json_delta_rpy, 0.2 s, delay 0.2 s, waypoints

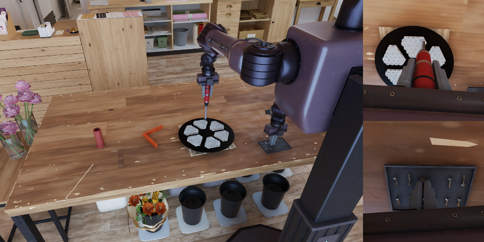R 393 -107 775, 0 0 -100, 18 -98 0, 2. L 637 195 972, 0 0 -100, 0 -100 0, 29. Base. Camera -520 563 1644, 80 -16 -58, -20 -98 -1

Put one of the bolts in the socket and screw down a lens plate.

{"right": {"position": {"x": 0.1, "y": -0.5, "z": -0.7}, "rotation": {"roll": 0.0, "pitch": -0.3, "yaw": -0.9}, "grip": 0.00}, "left": {"position": {"x": 2.2, "y": -1.6, "z": -4.7}, "rotation": {"roll": -0.4, "pitch": 0.4, "yaw": 0.4}, "grip": 0.00}, "base": {"forward": -0.1, "left": -0.3, "turn_left": 0.0}}
